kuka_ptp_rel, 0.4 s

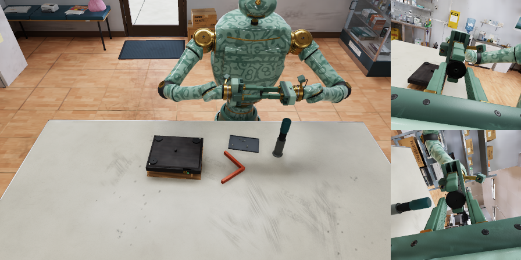R joints 60 37 -44 112 135 -49 -127, 471 -4 319, 0 100 0, 0 0 100, 35. L joints 60 41 -45 114 -67 47 -64, 470 15 317, 1 -100 0, -100 -1 0, 35. Torso joints 248. Base. Camera 1440 -239 991, -73 -2 -68, -3 100 0

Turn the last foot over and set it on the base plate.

R: GRIP(28.9)
L: PTP_REL {A1 0.12, A2 0.00, A3 -0.06, A4 -0.11, A5 0.00, A6 0.21, A7 -0.02}
L: GRIP(45.7)
